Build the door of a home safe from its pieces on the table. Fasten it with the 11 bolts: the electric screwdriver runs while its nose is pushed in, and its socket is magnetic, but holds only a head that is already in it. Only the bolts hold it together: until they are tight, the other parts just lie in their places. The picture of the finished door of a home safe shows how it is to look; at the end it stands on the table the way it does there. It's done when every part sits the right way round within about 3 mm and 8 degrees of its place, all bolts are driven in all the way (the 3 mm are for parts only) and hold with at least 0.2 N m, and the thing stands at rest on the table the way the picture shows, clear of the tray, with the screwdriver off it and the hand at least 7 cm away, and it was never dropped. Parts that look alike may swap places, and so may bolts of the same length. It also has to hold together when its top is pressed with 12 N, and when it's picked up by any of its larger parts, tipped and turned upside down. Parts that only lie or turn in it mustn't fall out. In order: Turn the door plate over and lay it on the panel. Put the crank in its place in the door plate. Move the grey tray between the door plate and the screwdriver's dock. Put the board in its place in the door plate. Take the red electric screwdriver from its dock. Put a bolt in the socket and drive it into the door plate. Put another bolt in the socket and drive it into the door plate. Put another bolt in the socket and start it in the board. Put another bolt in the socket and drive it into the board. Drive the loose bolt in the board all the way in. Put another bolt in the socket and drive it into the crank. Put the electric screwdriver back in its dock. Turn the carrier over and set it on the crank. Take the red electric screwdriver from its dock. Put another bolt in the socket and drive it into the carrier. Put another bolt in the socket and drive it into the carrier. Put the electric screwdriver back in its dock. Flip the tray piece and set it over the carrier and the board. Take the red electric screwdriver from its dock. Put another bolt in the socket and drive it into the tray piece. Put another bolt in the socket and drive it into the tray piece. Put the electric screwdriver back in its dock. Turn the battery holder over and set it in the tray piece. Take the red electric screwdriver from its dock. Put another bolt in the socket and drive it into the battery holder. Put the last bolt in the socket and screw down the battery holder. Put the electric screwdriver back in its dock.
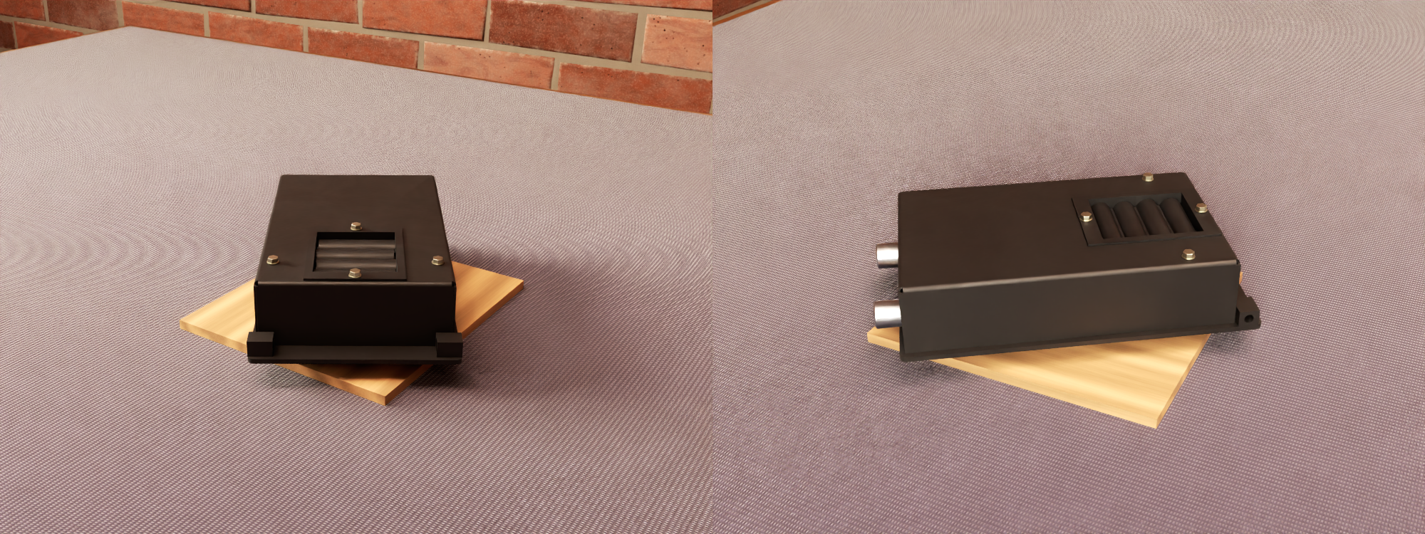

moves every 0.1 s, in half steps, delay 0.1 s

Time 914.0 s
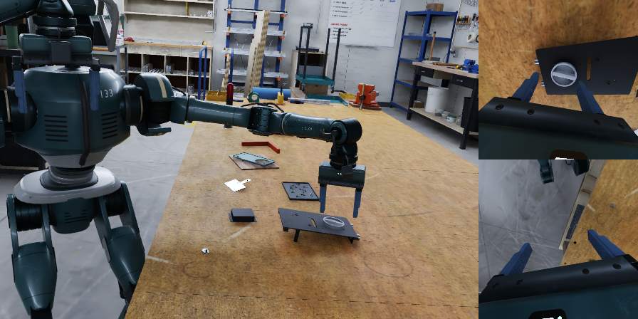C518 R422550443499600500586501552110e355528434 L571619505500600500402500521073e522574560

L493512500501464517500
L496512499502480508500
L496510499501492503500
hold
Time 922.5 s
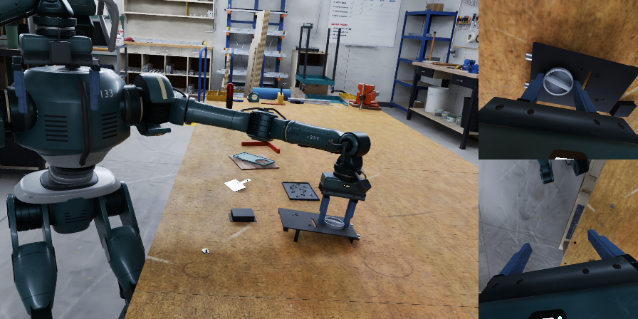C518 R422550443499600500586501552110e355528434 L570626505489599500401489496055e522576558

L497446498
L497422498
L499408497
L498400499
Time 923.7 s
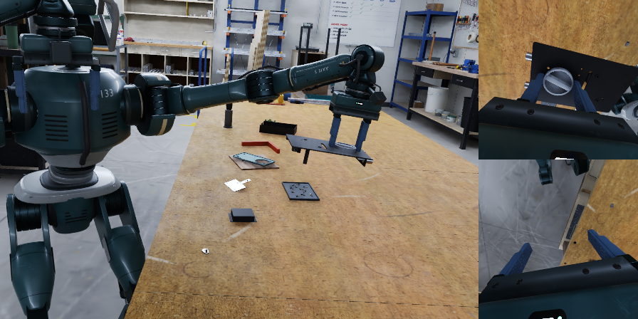C518 R422550443499600500585501552110e355528434 L570572505489599499401489497055e518544546

L498478499
L498476499
L496476499e487480477
L496482499502500504500
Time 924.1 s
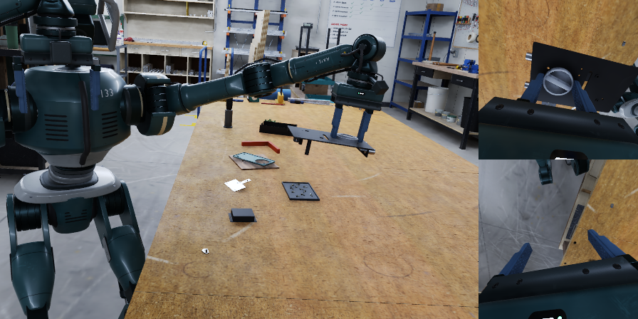C518 R422550443499600500586501552110e355528434 L570569505489599500401489497055e516540542

L493490503503500507500
L494486501e483488465
L499470502499500497500e482490466
L497470498498500496500
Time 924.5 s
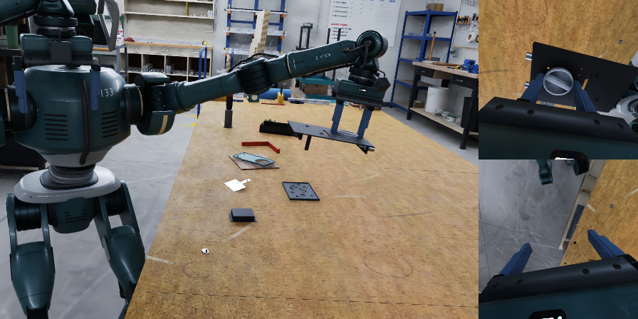C518 R422549443499600500585501552110e355528434 L570566505487599500401487497055e513538535

L496484499
Le498502499
Le498506499
Le499508502
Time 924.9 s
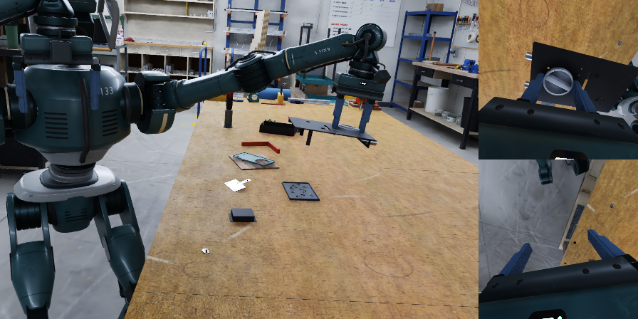C518 R422550443499600500586501552110e355527434 L570564505489599500401489497055e512536532

Le499506504
Le499506504
Le499506504
Le498506503
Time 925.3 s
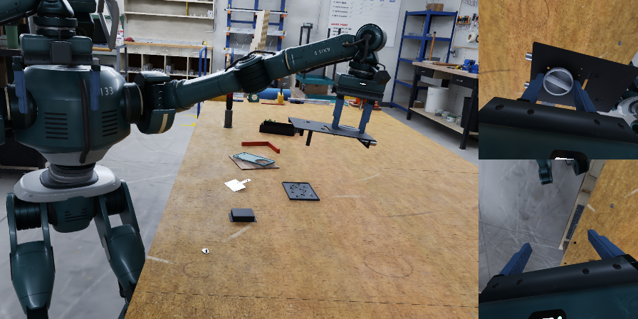C518 R422550443499600500586501552110e355527434 L570564505489599500401489497055e512536532

Le498506503
Le498506503
Le499506504
Le499506504
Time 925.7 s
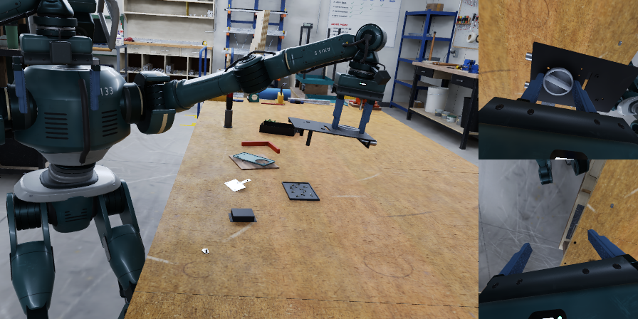C518 R422550443499600500586501552110e355527434 L570564505489599500401489497055e512537532

Le499506504
Le498506503
Le498506503
Le498506503
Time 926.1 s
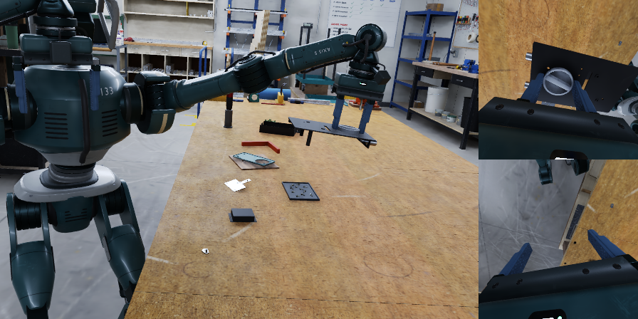C518 R422550443499600500586501552110e355527434 L570564505489599500401489496055e512537532

Le499506504
Le499506504
Le499506504
Le498506503
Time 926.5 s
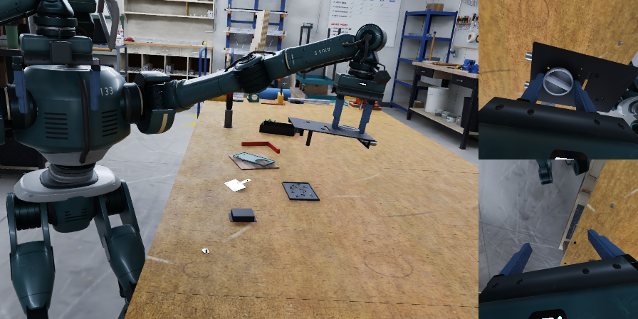C518 R422550443499600500586501552110e355527434 L570564505489599500401489497055e512537532

Le498506503
Le498506503
Le499506504
Le499506504
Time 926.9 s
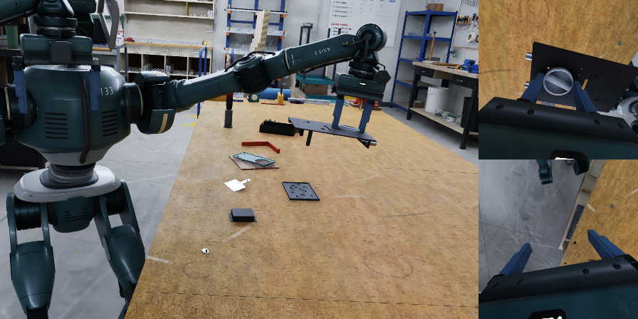C518 R422550443499600500586501552110e355527434 L570564505489599500401489496055e512537532

Le499506504
Le499506504
Le499506504
Le499506504
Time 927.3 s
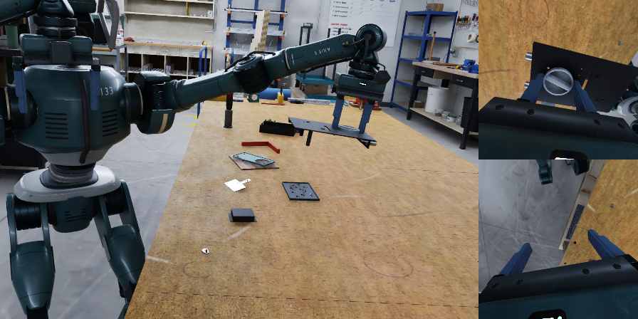C518 R422550443499600500586501552110e355527434 L570564505489599500401489497055e512537532

Le498506503
Le498506503
Le499506504
Le499506504
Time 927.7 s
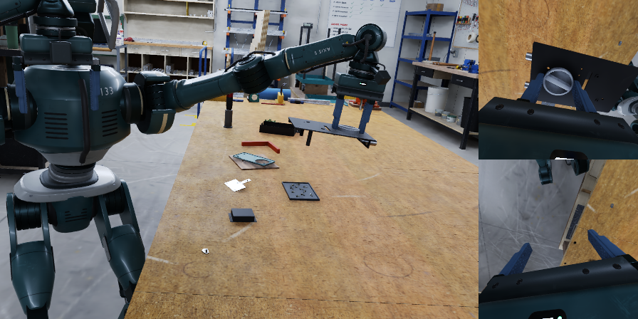C518 R422550443499600500586501552110e355527434 L570564505489599500401489497055e512537532

Le499506504
Le499506504
Le499506504
Le499506504
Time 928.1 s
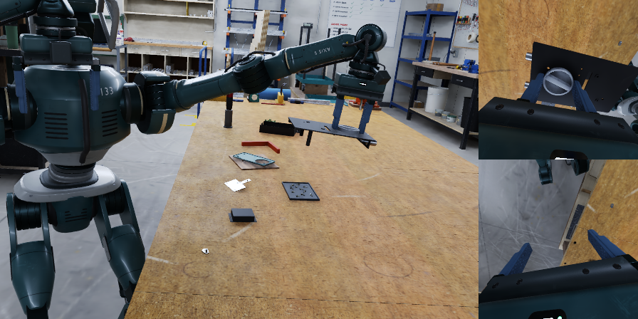C518 R422550443499600500586501552110e355527434 L570564505489599500401489497055e512537532

Le499506504
Le499506504
Le499506504
Le499506504
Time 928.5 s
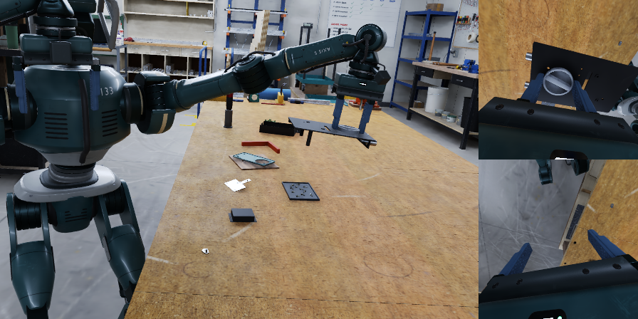C518 R422550443499600500586501552110e355527434 L570564505489599500401489497055e512537532

Le499506504
Le499504504
Le499504504
Le499506504
